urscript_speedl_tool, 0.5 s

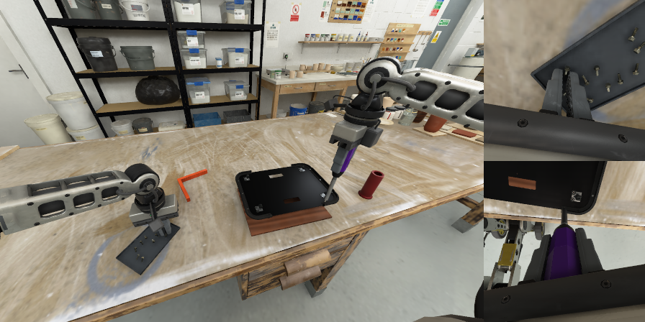R 256 256 346, 0 100 0, 82 1 58, 29. L -236 469 296, 0 100 0, -95 0 -30, 7. Base. Head -20 35. Camera 486, 0 57 82, 100 0 0

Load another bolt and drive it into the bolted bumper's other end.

speedl(in_tool([0.000, 0.001, 0.012, 0.00, 0.00, 0.00]), a=5) # right
rq_move(254) # right
speedl(in_tool([-0.001, 0.002, 0.004, 0.01, -0.01, 0.00]), a=5) # left
rq_move(254) # left
set_base([0.000, 0.000, 0.000])
set_head([0.00, 0.00])
